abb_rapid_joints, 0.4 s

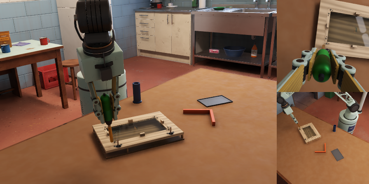R joints 101 42 81 1 71 -15, -112 -786 176, 7 26 -96, 100 5 8, 31. Torso joints 5. Base. Camera -252 -1659 574, 26 90 -35, 95 -29 -5
MoveAbsJ [100.8,42.2,81.4,1.1,71.3,-15.0], vmax, fine, tool0;
g_MoveTo 30.8;
Set_torso [5.3];
Set_base [0.0,0.0,0.0];

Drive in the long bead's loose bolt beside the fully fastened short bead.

MoveAbsJ [100.2,41.4,83.3,1.2,70.1,-14.4], vmax, fine, tool0;
g_MoveTo 20.0;
Set_base [0.1,0.0,0.0];
